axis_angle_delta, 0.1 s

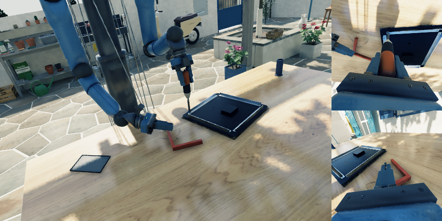R 493 34 836, 62 75 -23, 77 -64 1, 2. L 381 212 958, 24 0 -97, 1 100 1, 38. Base. Camera 1183 -272 1342, -80 35 -49, 47 87 -16

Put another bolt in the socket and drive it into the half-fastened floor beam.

right position: 0.0 0.0 0.0; gripper: 0.4
left position: 0.1 -0.2 0.1; rotation: 0.79 0.59 -0.15 0.3; gripper: 2.9
base: 0.0 0.0 0.0
